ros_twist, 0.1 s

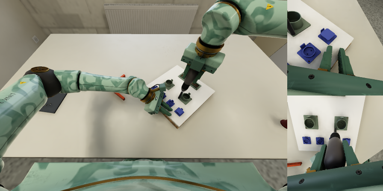R 453 -187 195, 0 0 -100, -57 -82 0, 34. L 370 -121 47, -28 -76 -58, -94 35 0, 15. Base. Head 0 58. Camera 171 0 512, 53 0 -85, 0 -100 0

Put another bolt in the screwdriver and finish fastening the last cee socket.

right_twist: {linear: {x: 0.000, y: 0.000, z: 0.000}, angular: {x: 0.00, y: 0.00, z: 0.00}}
right_gripper: {position: 0.000}
left_twist: {linear: {x: 0.000, y: 0.000, z: 0.000}, angular: {x: 0.00, y: 0.00, z: 0.00}}
left_gripper: {position: 0.015}
cmd_vel: {linear: {x: 0.000, y: 0.000}, angular: {z: 0.00}}
head: {pan: 0.00, tilt: 0.00}
